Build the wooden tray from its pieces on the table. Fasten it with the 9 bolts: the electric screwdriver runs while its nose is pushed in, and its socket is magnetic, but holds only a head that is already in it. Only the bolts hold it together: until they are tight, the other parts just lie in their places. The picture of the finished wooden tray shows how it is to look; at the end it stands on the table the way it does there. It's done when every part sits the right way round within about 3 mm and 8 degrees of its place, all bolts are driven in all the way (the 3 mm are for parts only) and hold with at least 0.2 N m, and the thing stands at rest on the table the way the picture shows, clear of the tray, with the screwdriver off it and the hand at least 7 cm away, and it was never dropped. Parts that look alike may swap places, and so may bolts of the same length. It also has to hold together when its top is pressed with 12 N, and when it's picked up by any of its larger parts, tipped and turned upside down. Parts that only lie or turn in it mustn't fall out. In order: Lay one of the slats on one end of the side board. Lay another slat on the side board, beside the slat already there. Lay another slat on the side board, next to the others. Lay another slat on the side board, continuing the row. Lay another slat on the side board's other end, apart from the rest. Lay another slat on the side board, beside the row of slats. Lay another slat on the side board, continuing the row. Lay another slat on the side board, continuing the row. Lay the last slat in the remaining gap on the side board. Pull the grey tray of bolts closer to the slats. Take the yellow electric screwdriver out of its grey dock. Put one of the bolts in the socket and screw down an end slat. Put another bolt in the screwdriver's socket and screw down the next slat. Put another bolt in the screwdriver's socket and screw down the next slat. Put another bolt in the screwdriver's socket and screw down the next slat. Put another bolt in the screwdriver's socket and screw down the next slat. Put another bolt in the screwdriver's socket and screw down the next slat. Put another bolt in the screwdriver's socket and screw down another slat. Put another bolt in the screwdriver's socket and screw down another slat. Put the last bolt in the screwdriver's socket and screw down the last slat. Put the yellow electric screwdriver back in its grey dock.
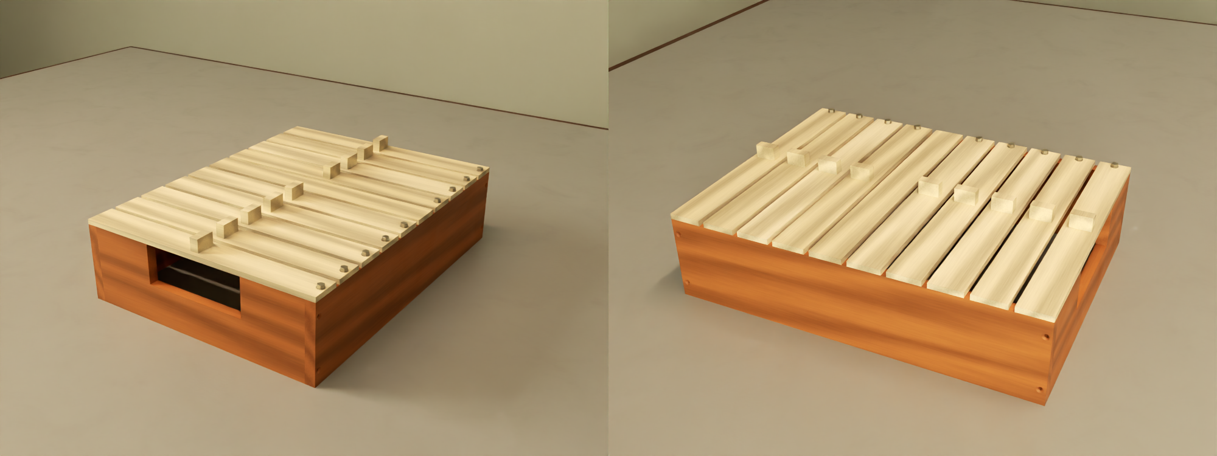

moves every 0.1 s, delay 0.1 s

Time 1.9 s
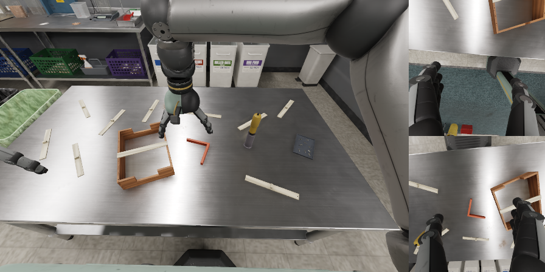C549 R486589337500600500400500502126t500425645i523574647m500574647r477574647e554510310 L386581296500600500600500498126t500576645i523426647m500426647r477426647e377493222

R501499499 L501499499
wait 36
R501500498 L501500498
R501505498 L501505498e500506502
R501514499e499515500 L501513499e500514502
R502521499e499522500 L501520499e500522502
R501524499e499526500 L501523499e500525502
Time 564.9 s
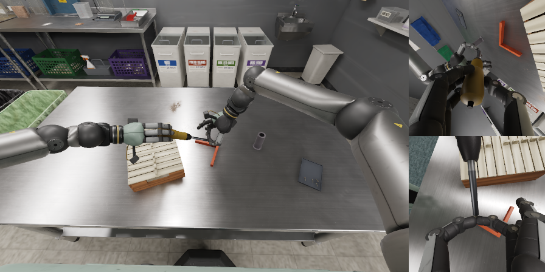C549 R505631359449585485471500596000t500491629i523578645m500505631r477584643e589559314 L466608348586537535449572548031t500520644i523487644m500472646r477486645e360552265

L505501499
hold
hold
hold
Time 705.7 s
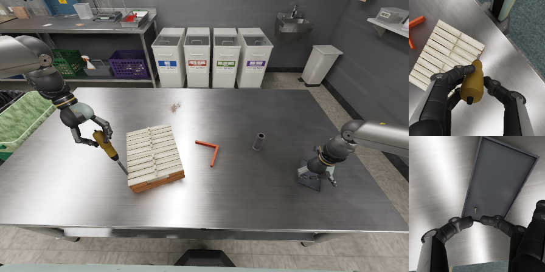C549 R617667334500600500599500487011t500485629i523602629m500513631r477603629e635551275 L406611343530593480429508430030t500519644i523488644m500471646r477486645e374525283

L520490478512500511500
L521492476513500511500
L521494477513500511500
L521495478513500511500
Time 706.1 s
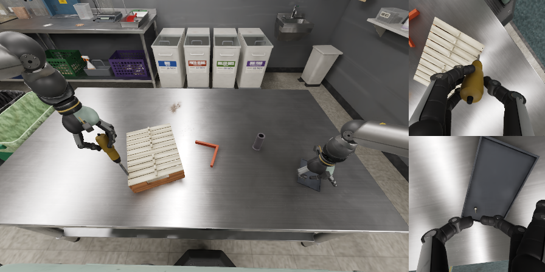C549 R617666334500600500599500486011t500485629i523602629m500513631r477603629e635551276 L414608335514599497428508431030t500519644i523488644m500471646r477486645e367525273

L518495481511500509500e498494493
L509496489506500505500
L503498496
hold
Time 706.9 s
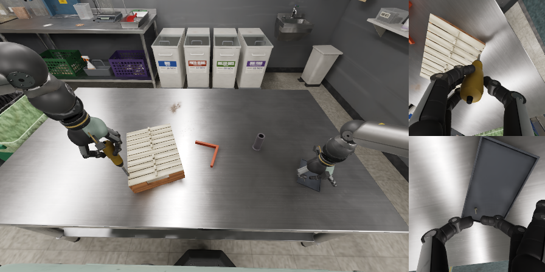C549 R617667334500600500599500487011t500485629i523602629m500513631r477603629e635551276 L419608329503599510427509432030t500519644i523488644m500471646r477486645e367524270

hold
hold
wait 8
L500500499
L500503498
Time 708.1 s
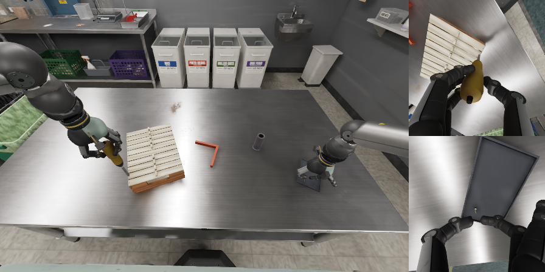C549 R617667334500600500599500487011t500485629i523602629m500513631r477603629e635551276 L419608329503599510427509432030t500519644i523488644m500471646r477486645e366524270

L500504498
L500504498
L500504498
Lr500505498
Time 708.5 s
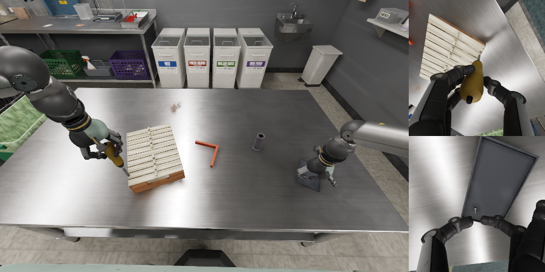C549 R617667334500600500599500486011t500485629i523602629m500513631r477603629e635552276 L419609329503599510427509432030t500519644i523488644m500471646r477486645e366525271

hold
L499503498
hold
L499503498
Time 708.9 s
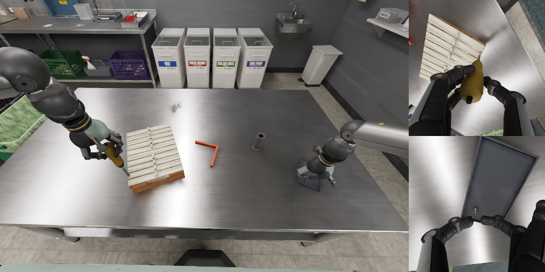C549 R617667335500600500599500486011t500485629i523602629m500513631r477603629e635552276 L419609329503599510427509432030t500519644i523488644m500471646r477486645e366525271

hold
L499503499
hold
hold
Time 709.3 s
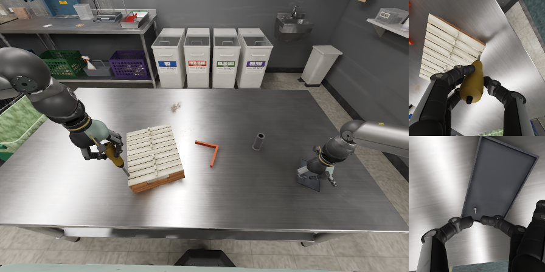C549 R617667335500600500599500487011t500485629i523602629m500513631r477603629e635552276 L419610329503599510427509432030t500519644i523488644m500471646r477486645e366525271

L499503498
hold
hold
hold
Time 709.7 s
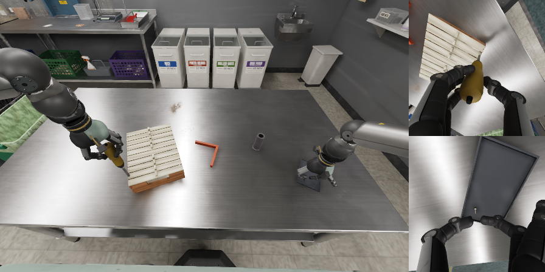C549 R617667335500600500599500487011t500485629i523602629m500513631r477603629e635552276 L419610329503599510427509432030t500519644i523488644m500471646r477486645e366525271

hold
L499503498
hold
hold
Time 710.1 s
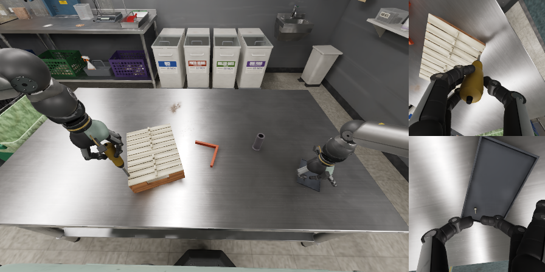C549 R617667335500600500599500487011t500485629i523602629m500513631r477603629e635552276 L419610329503599510427509432030t500519644i523488644m500471646r477486645e366525271

hold
L499503499
hold
hold
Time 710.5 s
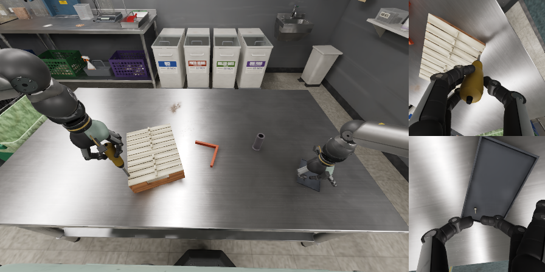C549 R617667335500600500599500487011t500485629i523602629m500513631r477603629e635552276 L419610329503599510427509432030t500519644i523488644m500471646r477486645e366526271

hold
hold
L500502498
hold
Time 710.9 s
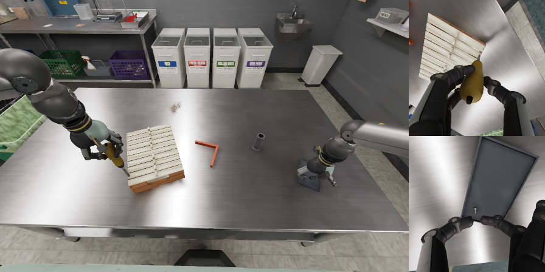C549 R617667335500600500599500487011t500485629i523602629m500513631r477603629e635551276 L419610329503599510427509432030t500519644i523488644m500471646r477486645e366525271

hold
L499503498
Li500505498
L499503499
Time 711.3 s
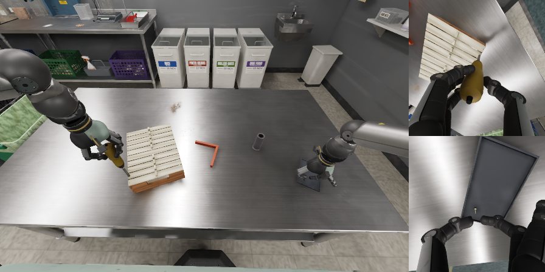C549 R617667335500600500599500487011t500485629i523602629m500513631r477603629e635551276 L419610329503599510427509432030t500519644i523488644m500471646r477486645e366526271

hold
L500502499
L500502498r500505499
hold
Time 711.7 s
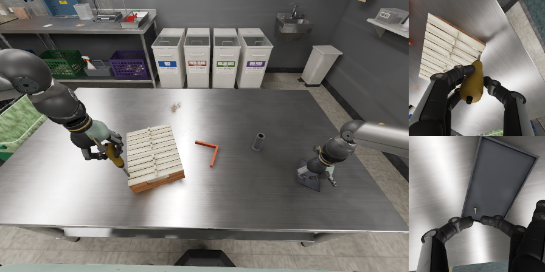C549 R617667335500600500599500486011t500485629i523602629m500513631r477603629e635551276 L419610329503599510427509432030t500519644i523488644m500471646r477486645e366526271

L500503498
hold
hold
hold
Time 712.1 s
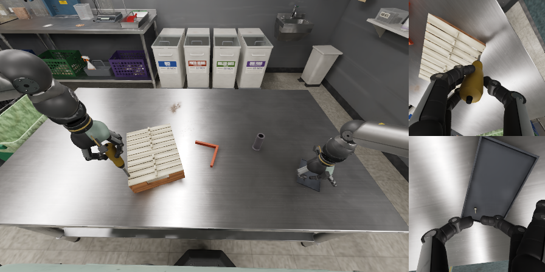C549 R617667335500600500599500487011t500485629i523602629m500513631r477603629e635552276 L419610329503599510428509432030t500519644i523487644m500471646r477487645e366526271

L499502498r500504499
Lr500505498
hold
hold
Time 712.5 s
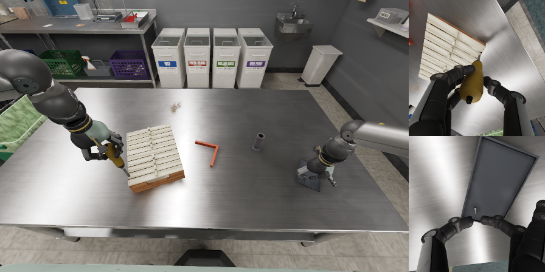C549 R617667335500600500599500487011t500485629i523602629m500513631r477603629e635551276 L419610329503599510427509432030t500519644i523488644m500471646r477486645e366526271

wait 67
Lr500504499
hold
hold
Lr500505499
hold
hold
hold
hold
hold
hold
hold
R499500499
R499503499
R499506499
R499510500
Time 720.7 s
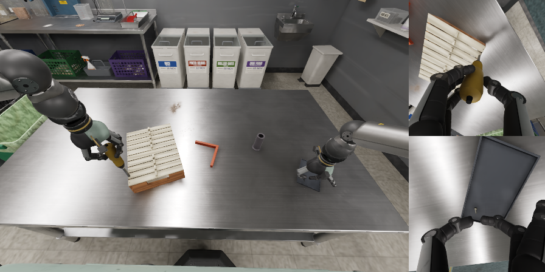C549 R617668335500600500599500486011t500485629i523602629m500513631r477603629e634552277 L419610329503599510427509432030t500519644i523488644m500471646r477486645e366526271

R499512500
R499510499
R500507498
hold
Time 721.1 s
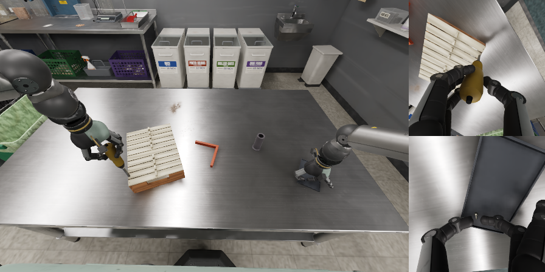C549 R617673334500600500599500487011t500485629i523602629m500513631r477603629e633554278 L419610329503599510427509432030t500519644i523488644m500471646r477486645e366526271

R500501499t500503500m500497500
Rt500505500m500495500
Rm500495500
Rt500504500m500495500
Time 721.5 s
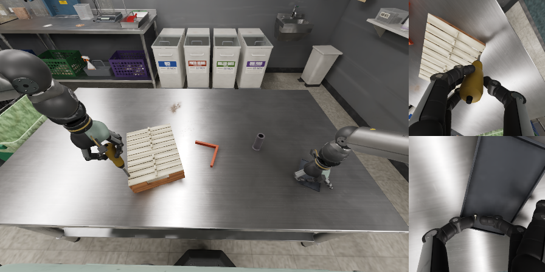C549 R617674334500600500599500487005t500488629i523602629m500510631r477603629e633554278 L419610329503599510427509432030t500519644i523488644m500471646r477486645e366526271

Rt500504500m500495500 Lr500505498
Rm500496500
Rt500504500
Rt500501499m500497498r500499501
